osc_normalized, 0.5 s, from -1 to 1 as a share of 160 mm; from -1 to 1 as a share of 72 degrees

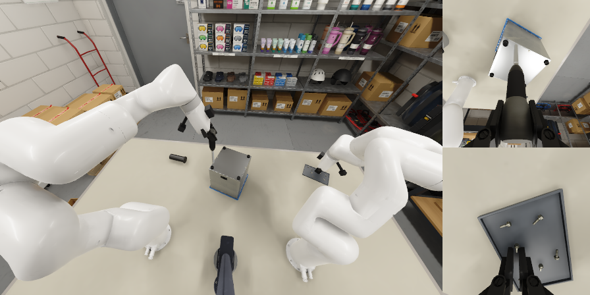R 524 -550 789, 3 4 -100, -72 70 1, 8. L 380 102 1154, 6 -42 -91, 99 14 0, 34. Camera -81 9 1568, 68 8 -73, 11 -99 0

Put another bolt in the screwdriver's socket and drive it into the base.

[-0.003, -0.004, 0.017, -0.002, 0.001, 0.000, 1.00, 0.000, 0.002, -0.028, 0.000, 0.000, 0.000, 0.56]
